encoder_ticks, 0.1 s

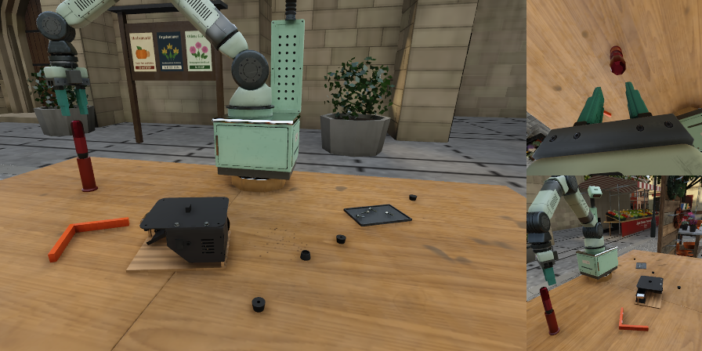R joints 73 38 10 89 -7 55 -133, 219 -515 264, 1 1 -100, -95 30 0, 40. Camera 934 229 353, -92 -21 -32, -22 97 0
2876,2476,2163,3060,1970,2670,530,40

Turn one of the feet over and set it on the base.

2839,2451,2181,3101,1977,2665,553,40
